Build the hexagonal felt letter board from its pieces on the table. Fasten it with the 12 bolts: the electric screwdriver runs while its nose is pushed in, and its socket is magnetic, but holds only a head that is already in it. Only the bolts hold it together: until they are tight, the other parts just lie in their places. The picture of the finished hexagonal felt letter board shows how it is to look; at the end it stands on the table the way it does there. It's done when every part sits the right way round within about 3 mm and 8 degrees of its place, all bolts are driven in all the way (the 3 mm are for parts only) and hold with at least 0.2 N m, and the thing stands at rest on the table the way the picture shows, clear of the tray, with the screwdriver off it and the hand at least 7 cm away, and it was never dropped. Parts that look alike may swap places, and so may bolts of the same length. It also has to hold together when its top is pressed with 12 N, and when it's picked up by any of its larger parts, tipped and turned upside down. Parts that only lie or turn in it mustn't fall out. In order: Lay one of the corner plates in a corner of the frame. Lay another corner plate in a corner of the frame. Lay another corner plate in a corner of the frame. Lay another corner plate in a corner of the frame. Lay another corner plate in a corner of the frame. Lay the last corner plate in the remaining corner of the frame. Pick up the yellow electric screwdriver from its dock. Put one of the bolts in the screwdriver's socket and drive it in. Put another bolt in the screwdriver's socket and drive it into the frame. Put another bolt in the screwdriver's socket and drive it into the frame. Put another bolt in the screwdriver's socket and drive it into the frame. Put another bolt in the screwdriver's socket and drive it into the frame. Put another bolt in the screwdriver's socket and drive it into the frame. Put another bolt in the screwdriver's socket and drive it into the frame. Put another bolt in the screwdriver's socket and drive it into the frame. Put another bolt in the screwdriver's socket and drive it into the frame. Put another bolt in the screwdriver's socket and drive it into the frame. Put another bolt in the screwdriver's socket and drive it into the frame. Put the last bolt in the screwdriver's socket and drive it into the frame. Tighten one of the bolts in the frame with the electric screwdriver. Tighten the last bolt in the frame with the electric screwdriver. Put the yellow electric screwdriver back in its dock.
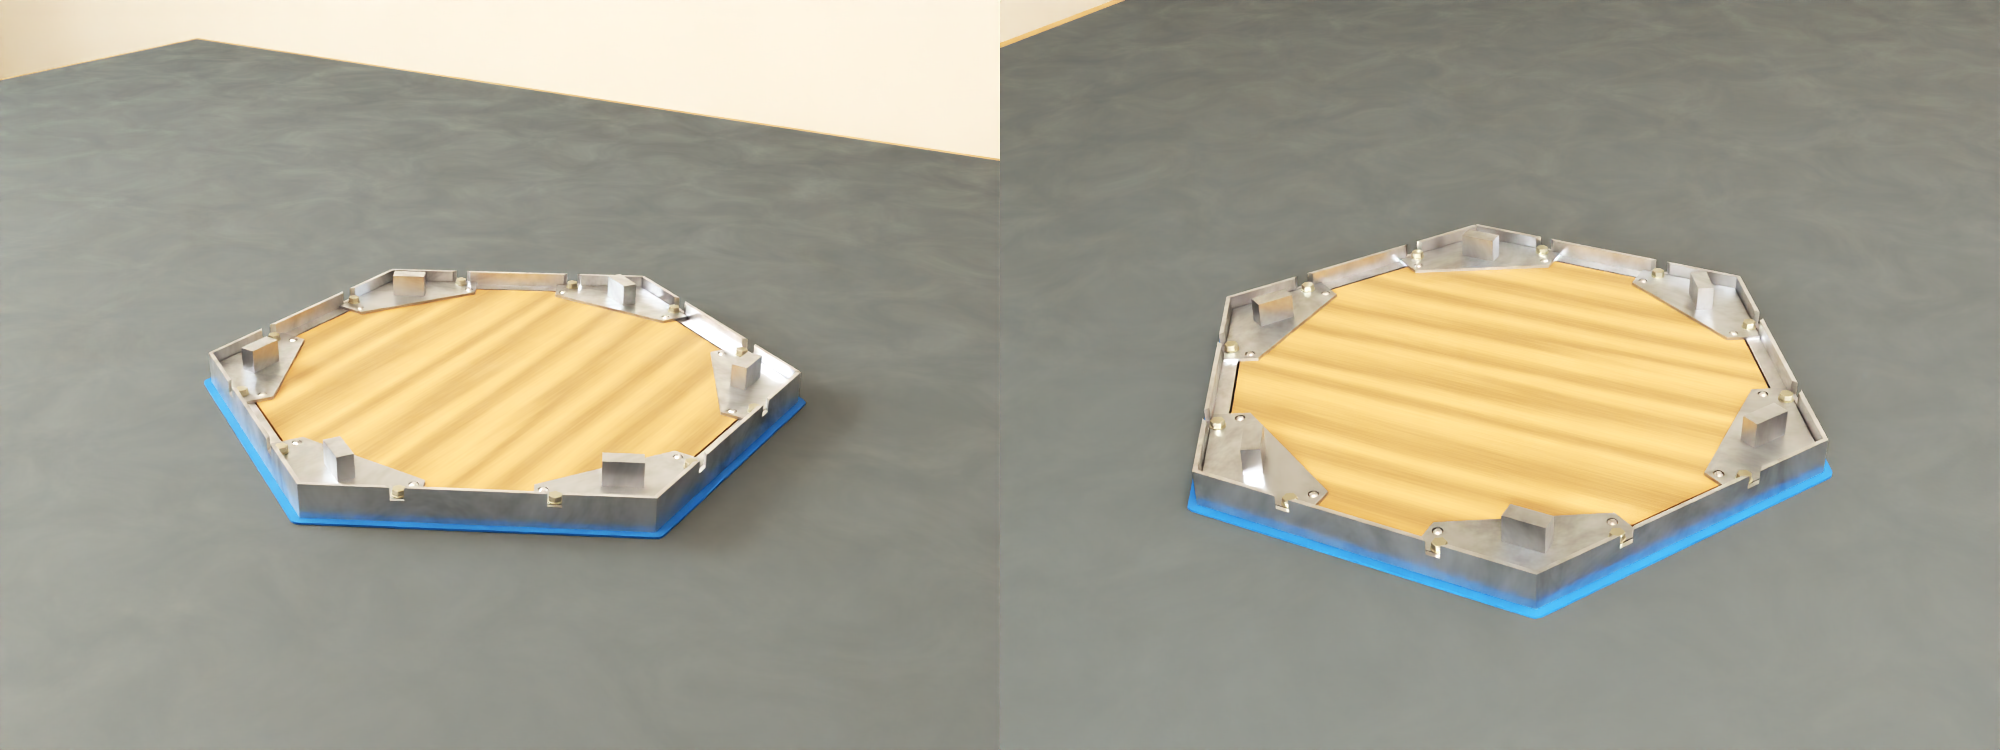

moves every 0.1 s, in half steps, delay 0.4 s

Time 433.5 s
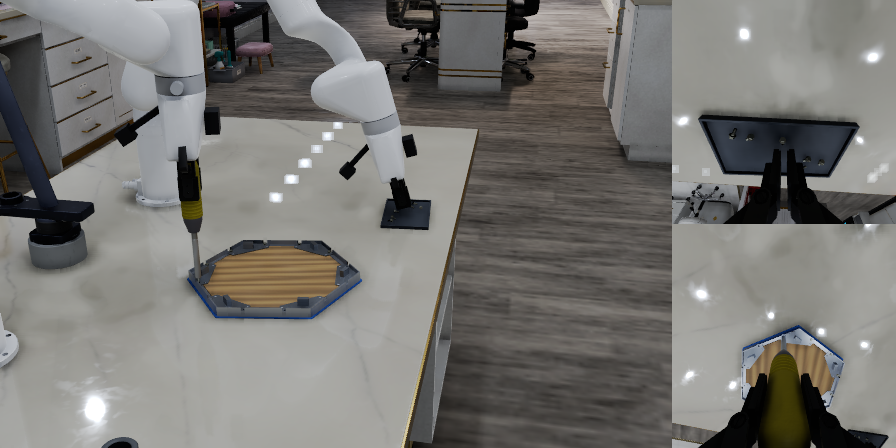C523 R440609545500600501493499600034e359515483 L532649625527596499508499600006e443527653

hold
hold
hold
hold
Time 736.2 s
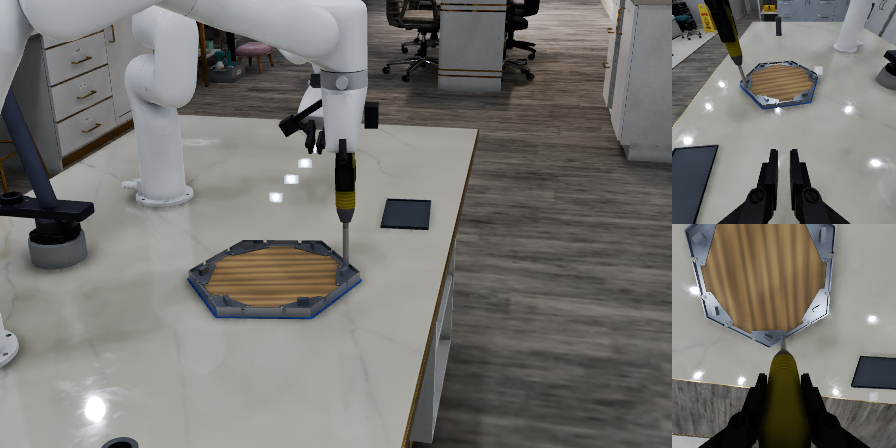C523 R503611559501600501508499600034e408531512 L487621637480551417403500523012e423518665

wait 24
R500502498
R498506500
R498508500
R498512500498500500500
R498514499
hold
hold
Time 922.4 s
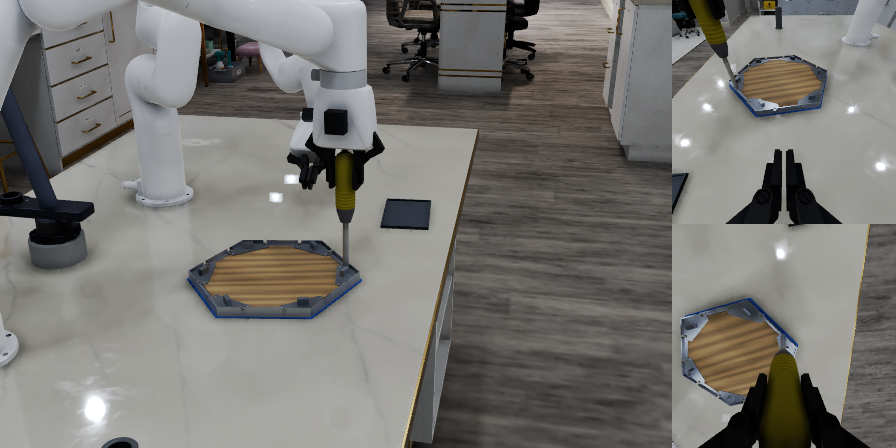C523 R503611559501600498592498460034e405532519 L483634619481552417403501523004e427520666

R498496500500612500500
R498496500500612500500
R500496500500612500500
R500496500500614502500
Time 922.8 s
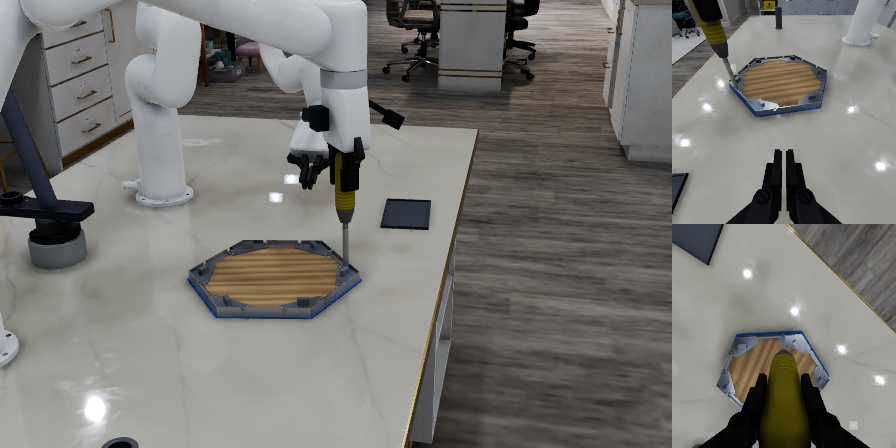C523 R503611558499600498532498405034e404533522 L483634619481552417403501523004e427520666

R500496502500612502500
R500496502500614500500e493508520
R500496502500612500500
R500496502500612500500
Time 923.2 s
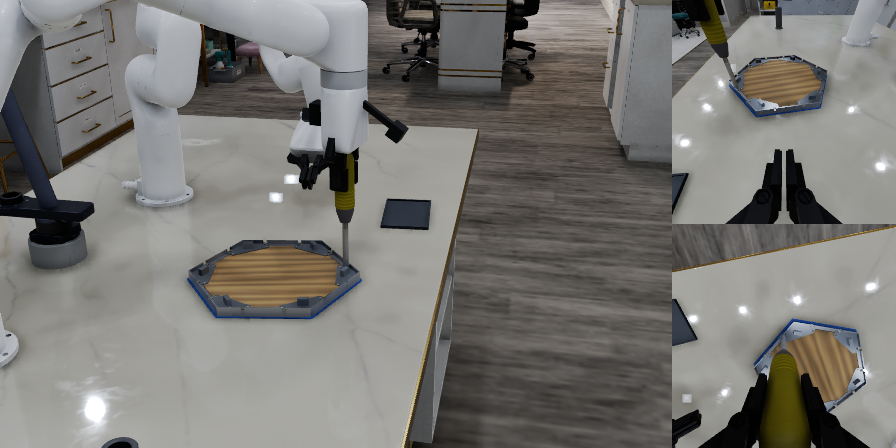C523 R502611558498600499452498412034e403534525 L483634619481552417403501523004e427520666

R500498500500612502500
R500496500500612502500
R498496500500606500500e491510521
R500500500500568502500
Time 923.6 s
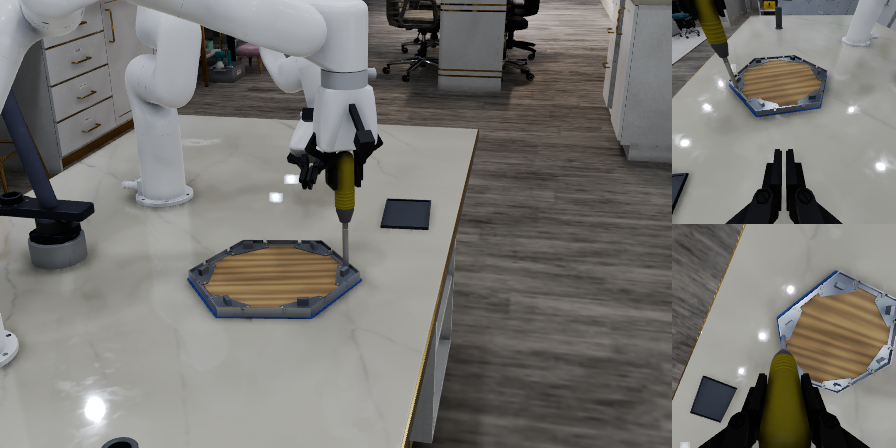C523 R502611558498600501403499477034e401535529 L483634619481552417403501523004e427520666

R500502500500528502500
R500510500
R498518500
R496510501
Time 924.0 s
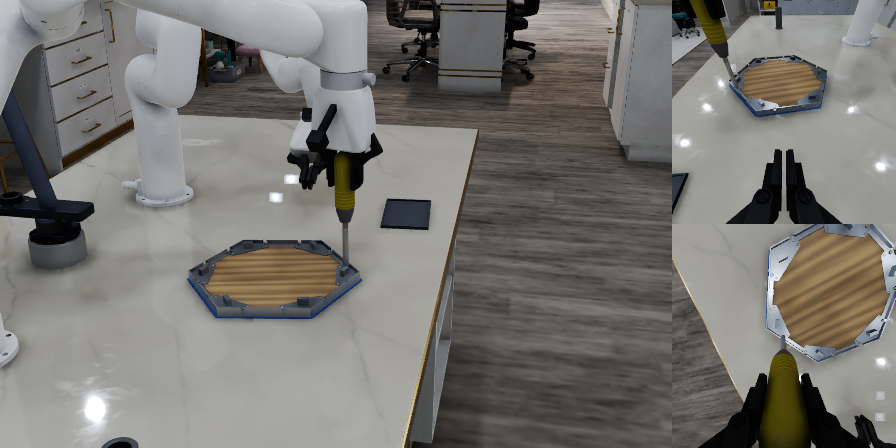C523 R502611559500600502416499555034e399537534 L483634619481552417403501523004e427520666

R496494501
R496494501
hold
R500498500
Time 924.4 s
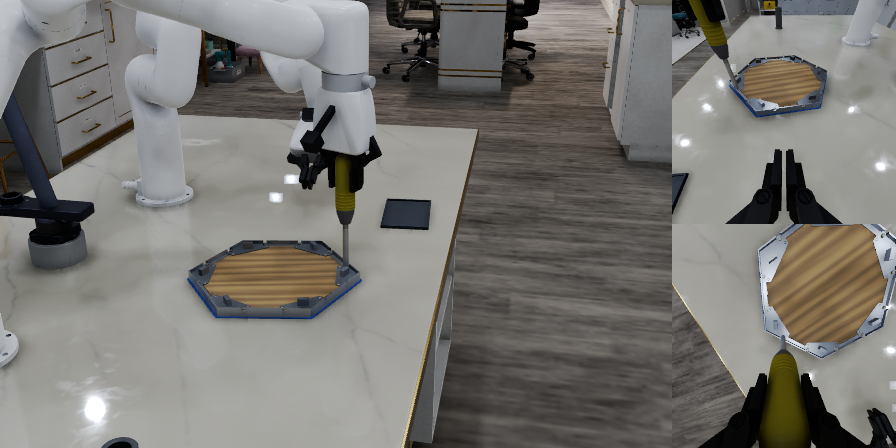C523 R502612559499600502418498557034e400538534 L483634619481552417403501523004e427520666

hold
hold
hold
hold
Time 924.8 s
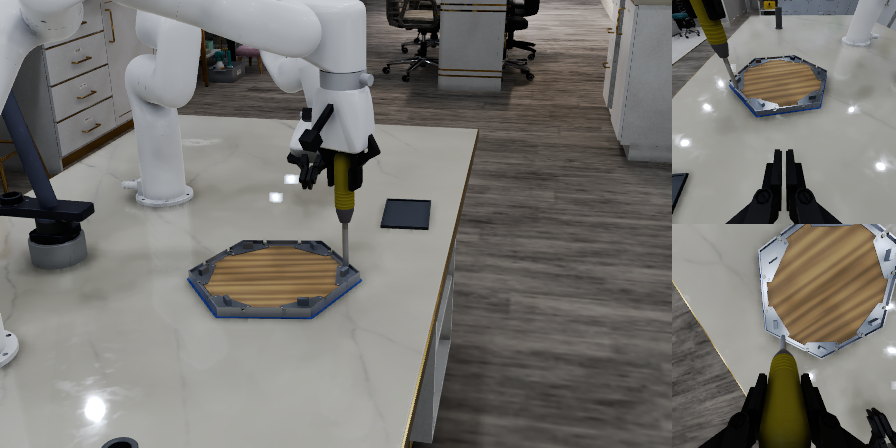C523 R502611559500600502418499557034e399537534 L483634619481552417403501523004e427520666

hold
hold
hold
hold
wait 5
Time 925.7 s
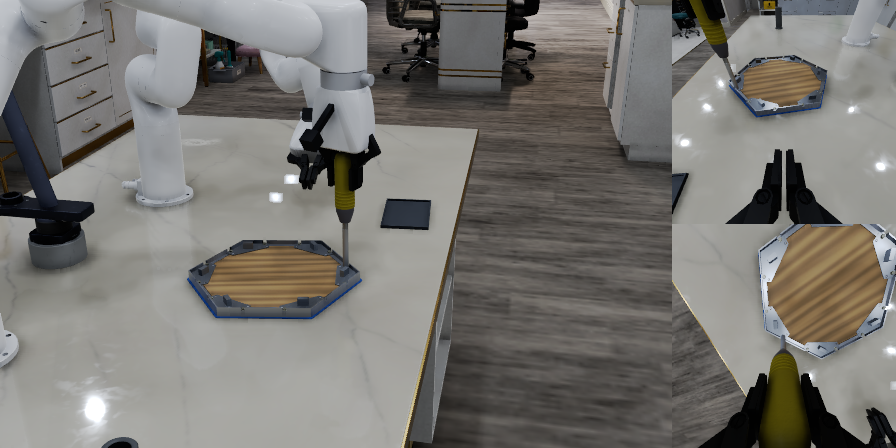C523 R502611559500600502418499557034e400537534 L483634619481552417403501523004e427520666

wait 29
R498496500 L500500498
R498494500 L497498488504500499500
R500488500 L496496474508502498500
R500478500500494502500 L495494452516504496500
R500468500500484502500 L492492434521502495500
R501462498500466500500 L493488411527504491500
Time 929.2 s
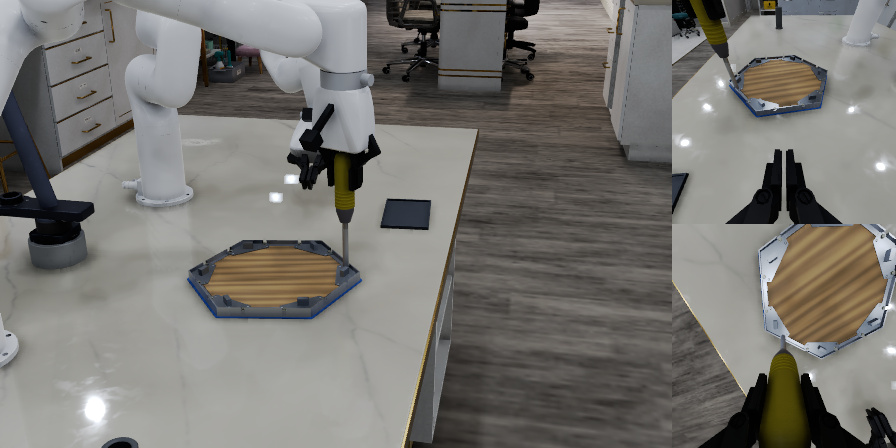C523 R502611559500600502418499557034e399537534 L483634618481553417403500522004e427520665

R501456496500448500500 L494488407529504491500
R495450489501432498500 L490484398531506491500
R486456475500424498500 L489486404531504492500
R472470461500420498500 L486488400529504491500
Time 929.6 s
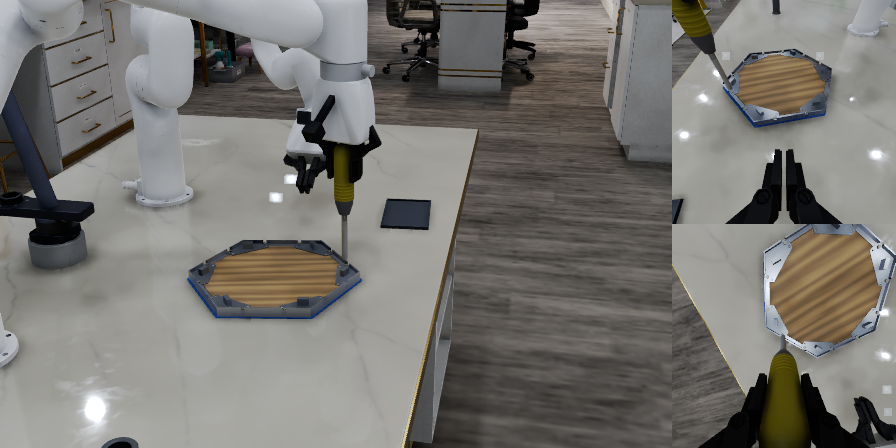C523 R502607559499600502413498550034e400536533 L482632607481562424403501525004e422517658

R464480455500420498500 L486500409525502492500
R461484450500420498500 L485516413519504493500
R461484450500418500500 L484534426512502497500
R463484447498418500500 L488538441
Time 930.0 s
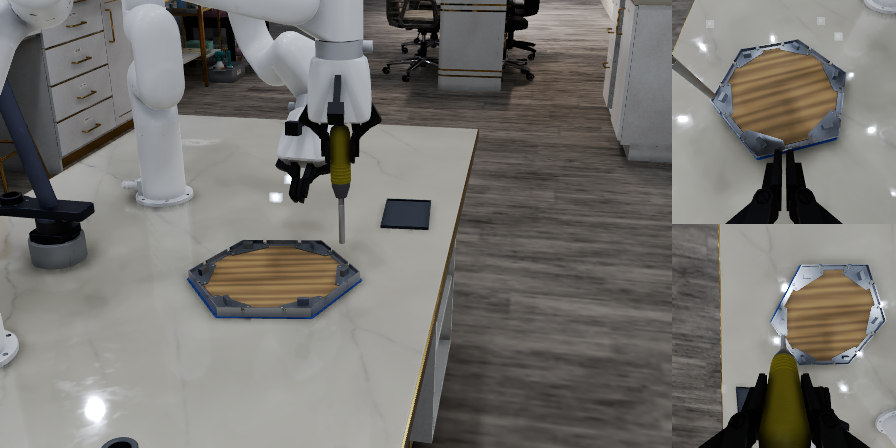C523 R500598555499600501400499500034e398532527 L480629586482578441404500529004e414515648

R464486445498420500500 L490536459
R464486447500418500500 L493526473
R463484449500420500500 L497516486
R461486448498420500500 L499506494
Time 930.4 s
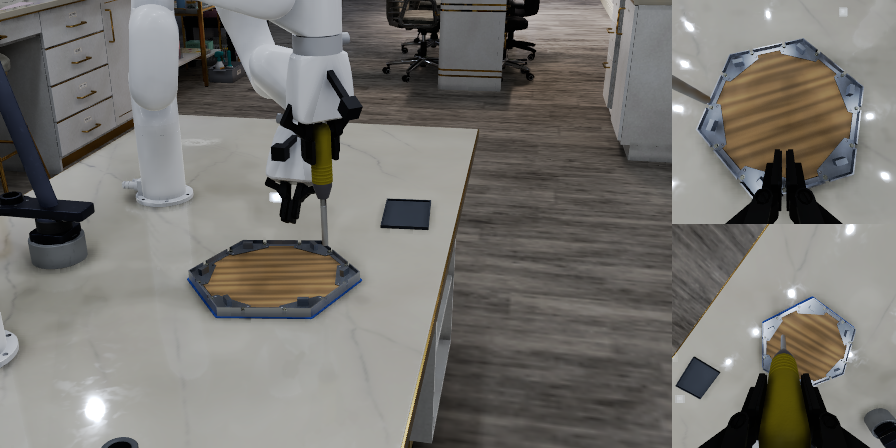C523 R491595543500600500422500437034e389521514 L476635568483586451405499531004e424518648

R462484443498418499500 L500504500
R465486443500420500500
R464484447500418500500
R463484449498418500500e465496441
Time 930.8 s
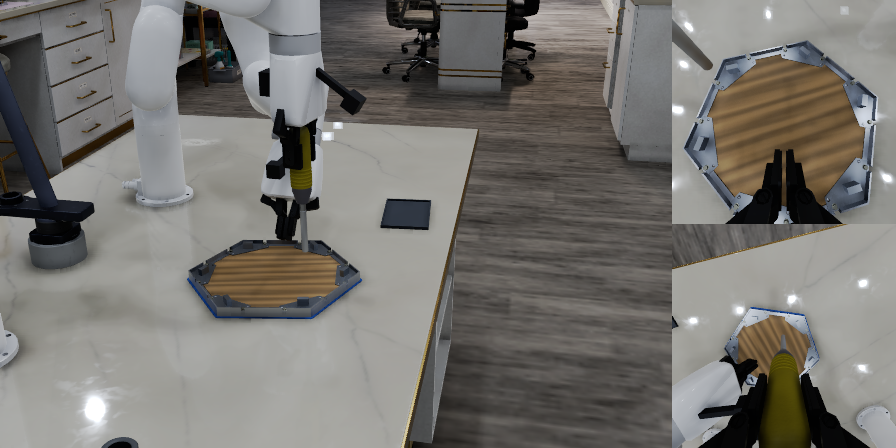C523 R483592532500600500472500404034e381517502 L475638564484585451405500530004e430520648

R463482447498420500500
R462484445498420500500
R461484448498420500500
R463484449498420500500e467512434
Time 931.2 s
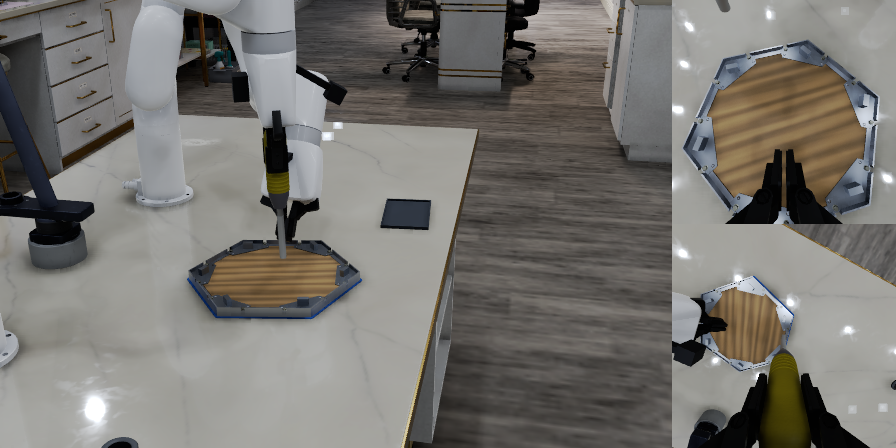C523 R477590521501600499526499403034e375515492 L475639564484585450405500530004e430520648

R464484447499418502500
R467484450499422502500
R469484456498428500500
R474488461498440500500e479522447
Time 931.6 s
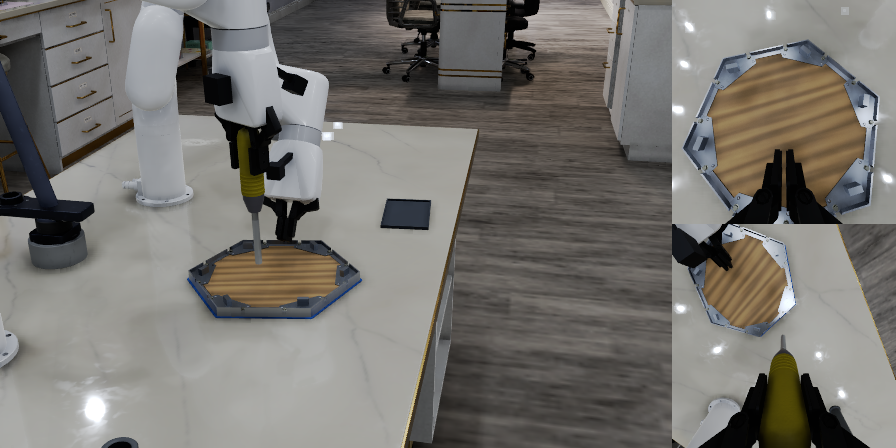C523 R468587510502600499576498435034e367516479 L475639564484585450405500530004e430520648

R480490468499454502500
R485492479499470502500
R491494490500482500500
R497496495
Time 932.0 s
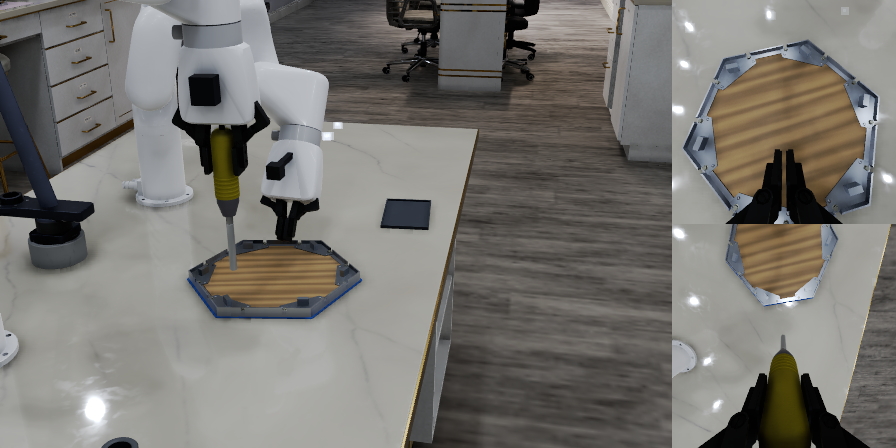C523 R461584500502600499599498484034e360520465 L475639564484585450405500530004e430520648

R500498498500498500500
hold
hold
hold
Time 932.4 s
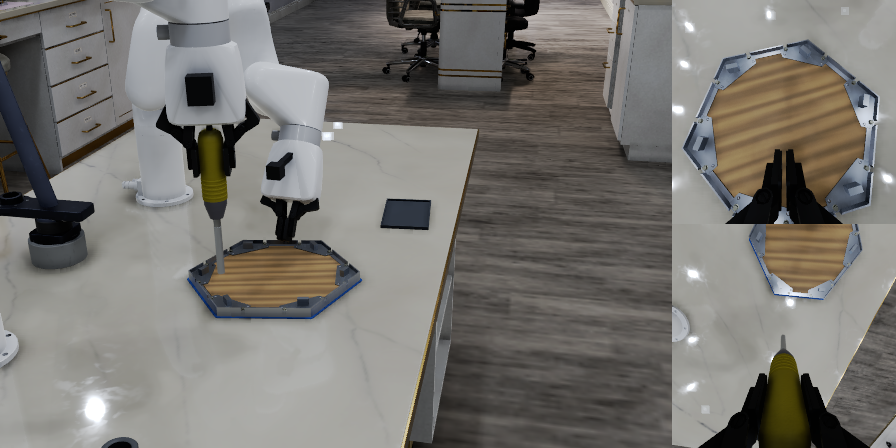C523 R459583496502600499600498505034e358523459 L475639564484585451405500530004e430520648

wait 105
L500500498502504500500
L501500498501510498500
L504500493503520497500
L506502490505528497500
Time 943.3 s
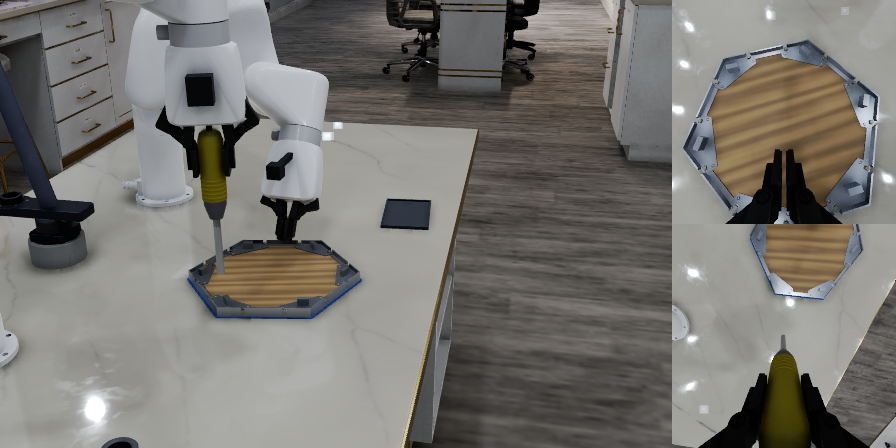C523 R459583496502600499600498505034e358523459 L475639564484585450405500530004e430520648

L511500485505540497500
L513502487505548497500
L517500486505550497500
L514500482504552499500
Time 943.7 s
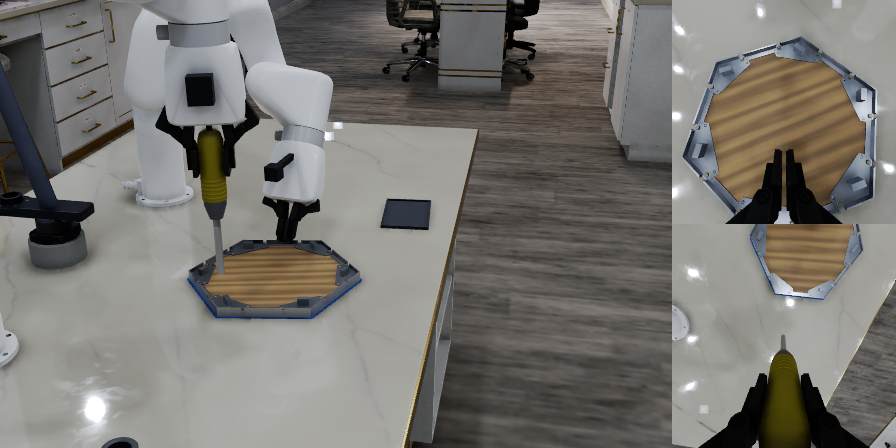C523 R459583496502600499600498505034e358523459 L476639563479587455410501543004e432521647

L517500484502552501500
L515500484501552504500
L515498486499548504500
L515498486499544506500
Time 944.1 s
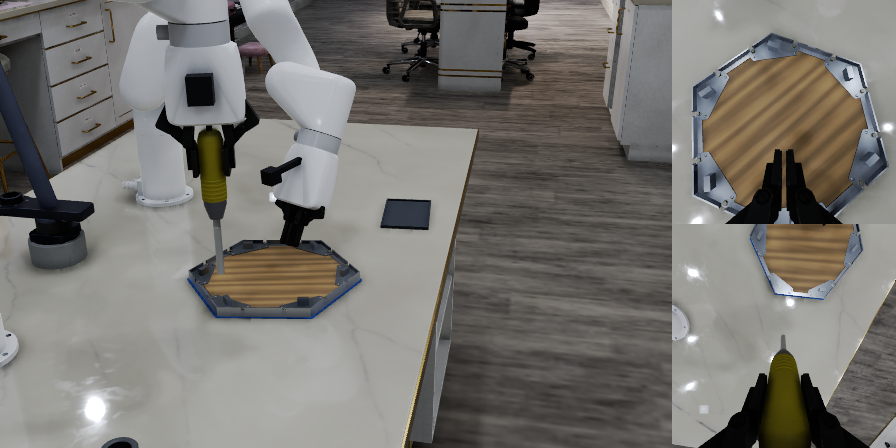C523 R459583496502600499600498505034e358523459 L479639560469589466427501569004e439525646

L512500489498538507500
L508498490498530507500
L506498490497522505500
L504498493499514502500
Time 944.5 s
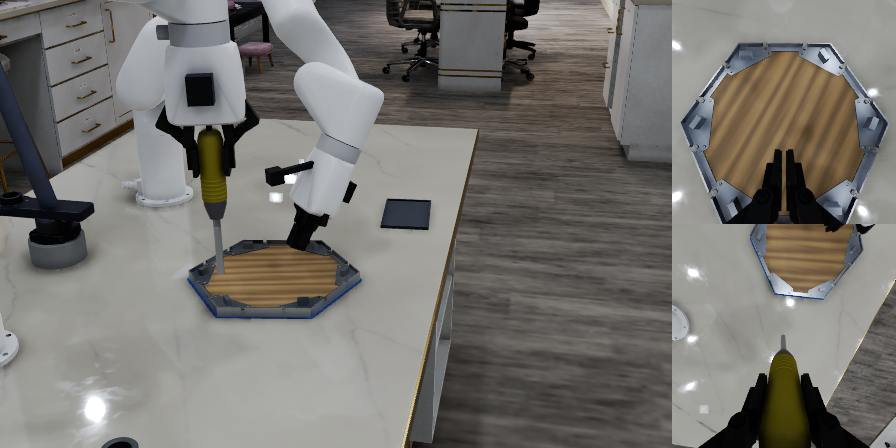C523 R459583496502600499600498505034e358523459 L482639557457588480458500591004e450533643

hold
L502498500500502500500
hold
hold
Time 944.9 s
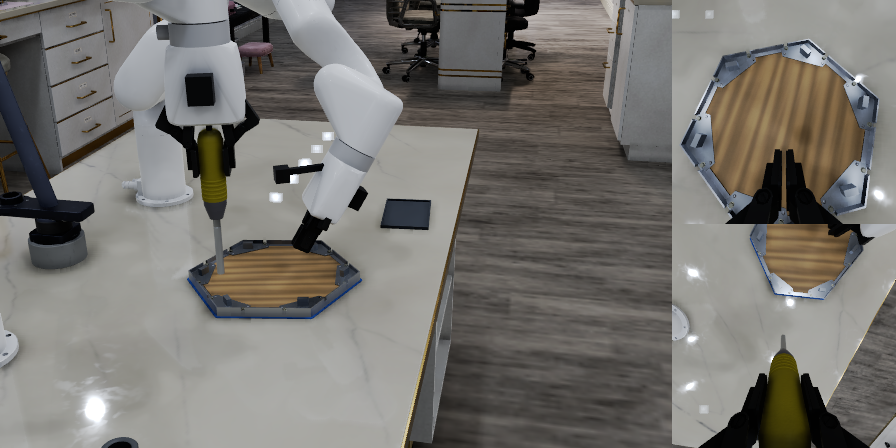C523 R459583496502600499600498505034e358523459 L484639555450586488477500597004e456540639

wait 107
L499500502500496500500
L497500505500490500500
L496502509501478498500
L493502512501466498500
L489502515500460498500
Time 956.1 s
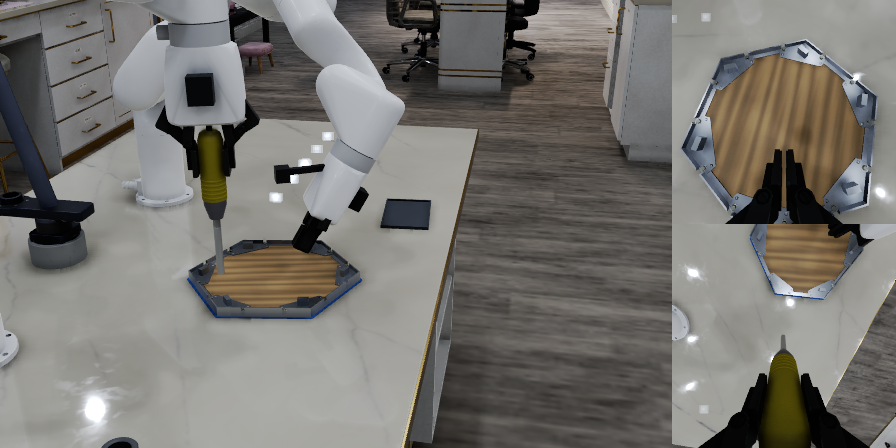C523 R459583496502600499600498505034e358523459 L484639555449586489479500598004e457540639

L490502517500454498500
L489500515498458500500
L489500515499466502500
L495500514499476502500
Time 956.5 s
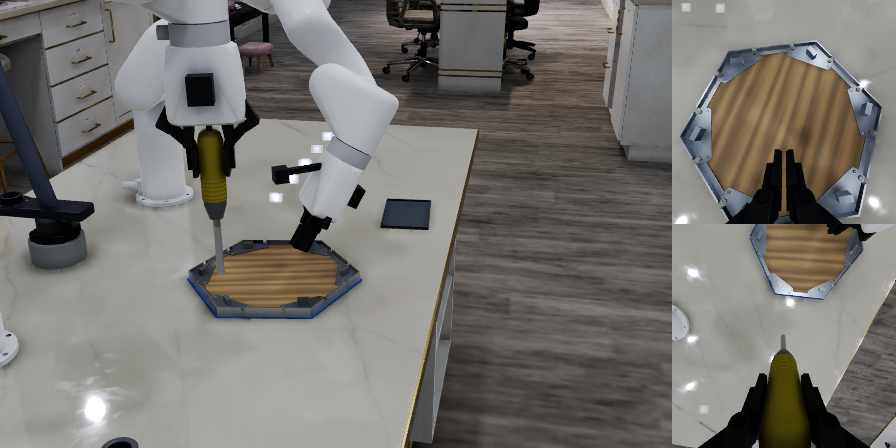C523 R459583496502600499600498505034e358523459 L483639557453586481461499592004e452535643

L496498507498486500500
L499500504498492500500
L500500502
hold
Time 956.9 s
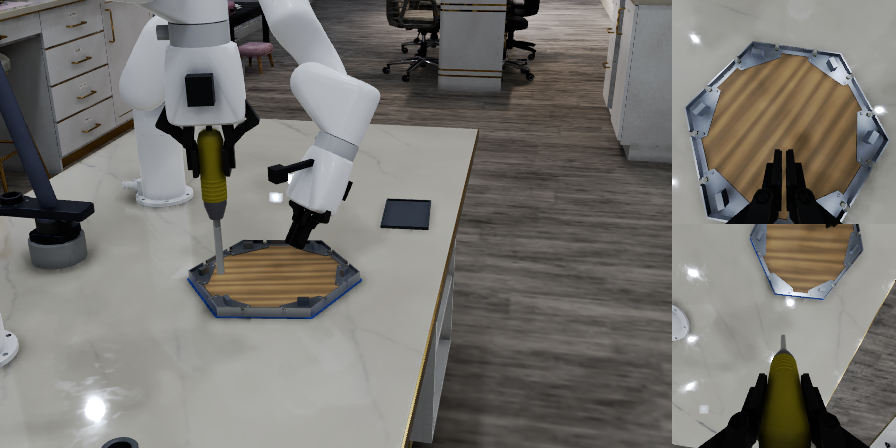C523 R459583496502600499600498505034e358523459 L481639560460586469438500579004e447530646

hold
hold
hold
hold
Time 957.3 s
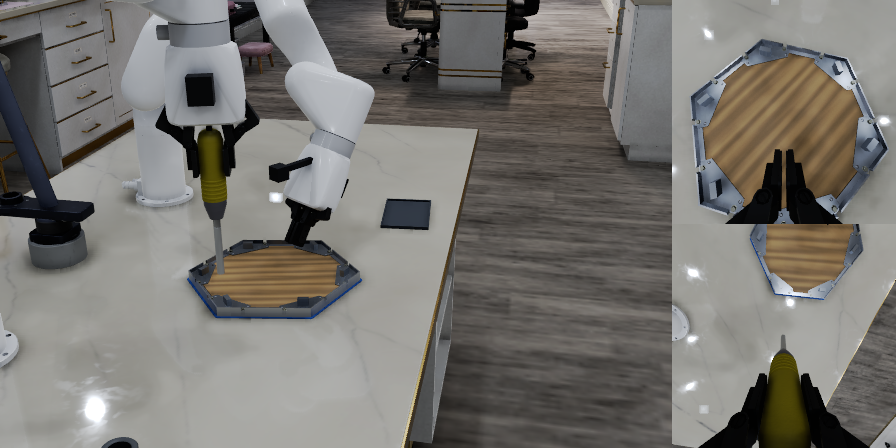C523 R459583496502600499600498505034e358523459 L481639561462585465433500574004e445528647

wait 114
R498496490 L501492506
R494496477 L502482516
R493496452 L508464535
R489496431 L510450551
R489492410e471520474 L514438567
R487488402 L508438576
